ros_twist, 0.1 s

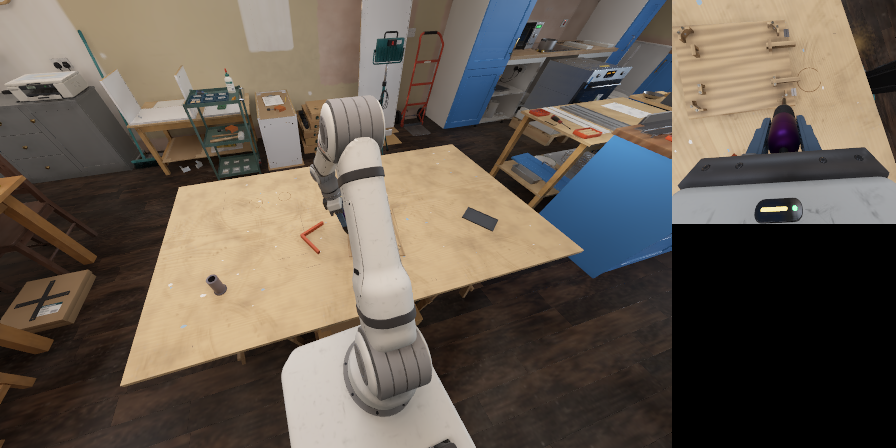R 558 -95 182, -23 -28 -93, -93 34 13, 35. Base. Head -19 48. Camera 0 125 824, 63 -21 -74, -32 -95 0

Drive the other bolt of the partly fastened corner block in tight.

twist: {linear: {x: -0.071, y: -0.065, z: 0.028}, angular: {x: 0.47, y: -0.40, z: -0.06}}
gripper: {position: 0.000}
cmd_vel: {linear: {x: 0.000, y: 0.000}, angular: {z: 0.00}}
head: {pan: 0.00, tilt: 0.00}
